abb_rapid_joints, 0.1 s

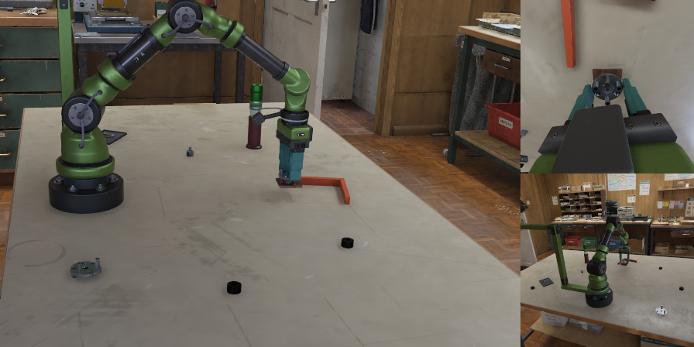R joints 11 40 9 86 -25 65 -22, 484 -41 62, -1 0 -100, 7 -100 0, 55. Camera -49 -1558 633, 27 90 -34, 96 -27 5
MoveAbsJ [10.7,39.9,8.7,85.8,-24.6,64.9,-22.1], vmax, fine, tool0;
g_MoveTo 54.6;

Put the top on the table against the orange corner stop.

MoveAbsJ [8.0,47.9,6.8,70.5,-26.2,72.9,-20.3], vmax, fine, tool0;
g_MoveTo 44.6;
